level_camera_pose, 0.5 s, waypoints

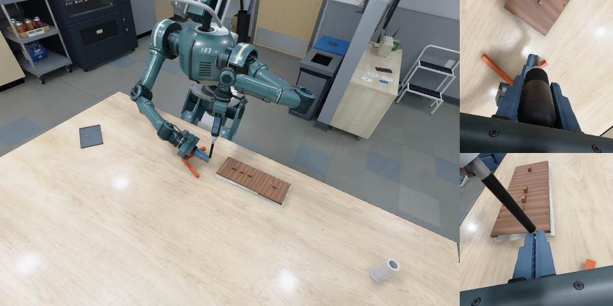R -31 787 726, 86 41 -30, -33 0 -94, 2. L 0 638 760, -14 96 -26, -10 -27 -96, 33. Base. Camera 1612, 6 71 70, 100 -9 0
R492697432586541470467500406002 L500660440486596474490473404033 B500500500

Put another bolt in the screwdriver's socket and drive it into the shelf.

R492696432586540470467500406000 L499659437489598481501481402000
